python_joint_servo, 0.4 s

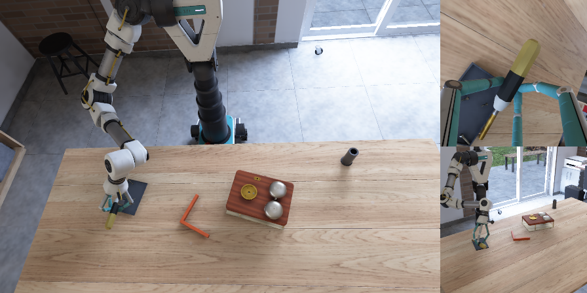R joints 35 39 -49 98 20 -97 133, 619 -365 815, 28 -41 -87, -12 -91 39, 19, tips 0 -24 199, 5 11 195, -3 11 195. Torso joints 395. Base. Camera 908 167 1808, -49 -9 -86, -2 100 -9
arm.servo_j([0.613, 0.677, -0.863, 1.718, 0.352, -1.697, 2.329])
arm.gripper.move(0.019)
arm.move_thumb(0.000, -0.024, 0.199)
arm.move_index(0.005, 0.011, 0.195)
arm.move_middle(-0.003, 0.011, 0.195)
torso.move(0.395)
base.move(0.000, 0.000, 0.000)

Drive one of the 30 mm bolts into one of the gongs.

arm.servo_j([0.592, 0.729, -0.822, 1.810, 0.495, -1.631, 2.166])
arm.gripper.move(0.020)
arm.move_thumb(0.001, 0.009, 0.187)
arm.move_index(-0.016, -0.010, 0.182)
arm.move_middle(0.016, -0.009, 0.183)
